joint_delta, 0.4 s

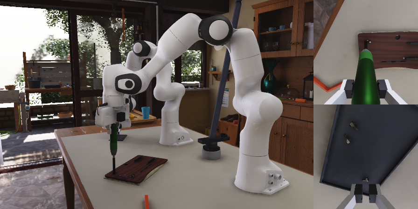R joints -65 20 10 152 -23 9 63, 326 -665 30, 1 0 -100, 100 -9 1, 9. L joints 16 15 19 119 -5 46 -15, 548 27 219, 2 -4 -100, -79 -61 0, 33. Camera 863 1146 487, -42 -90 -14, -90 43 -1

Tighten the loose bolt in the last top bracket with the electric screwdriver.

R535497473504550494626501 L501500500501499499501467
